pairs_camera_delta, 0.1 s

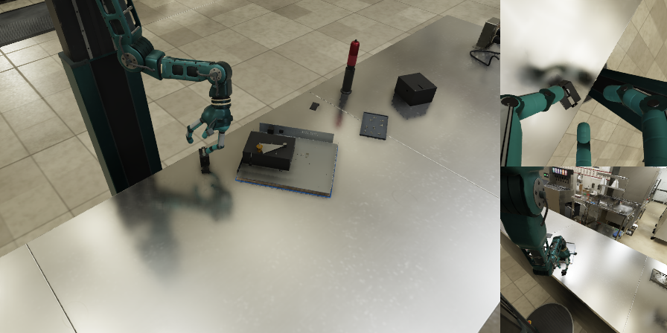R -158 -83 1283, -49 61 62, -64 -73 22, 58, tips 0 -37 152, 32 19 153, -32 19 152. Base. Camera 932, 0 -72 -69

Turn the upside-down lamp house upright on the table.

position x=+3 y=+13 z=-7 rotation rx=+7.6 ry=+12.5 rz=+7.9 grip=-1 thumb thumb_x=+0 thumb_y=+0 thumb_z=+0 index index_x=-1 index_y=+0 index_z=+0 middle middle_x=+0 middle_y=+0 middle_z=+0 | base forward=+0 left=+0 turn_left=+0.0
